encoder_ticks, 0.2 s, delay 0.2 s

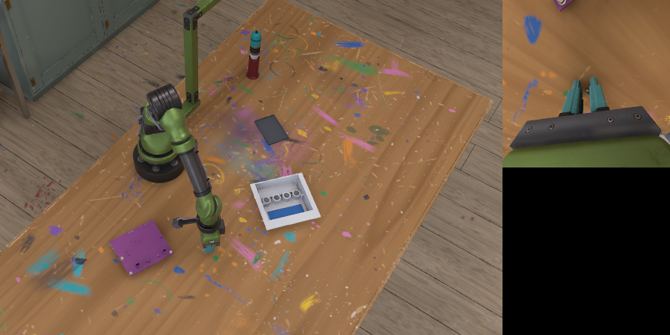R joints 41 28 16 120 -23 39 -74, 316 -164 16, 0 0 -100, -74 68 0, 18. Camera 841 -889 1657, -29 51 -81, 83 56 6
2513,2366,2225,3414,1789,2493,1208,18

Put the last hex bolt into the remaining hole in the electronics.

2513,2370,2223,3415,1788,2487,1210,7
